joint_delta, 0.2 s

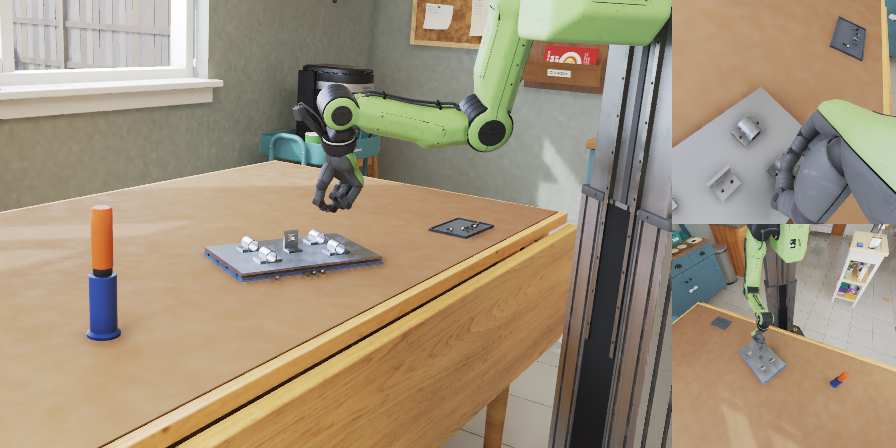R joints -4 18 104 -110 146, 365 -325 97, 36 6 -93, -73 -60 -32, 0, tips 18 39 106, 19 52 108, 7 45 63, -10 43 56. Torso joints 830. Base. Camera 657 1143 466, -20 -95 -25, -98 20 5

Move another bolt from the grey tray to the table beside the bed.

R529453422509549500t500504498i501495497m500499500r500500500 B500500500
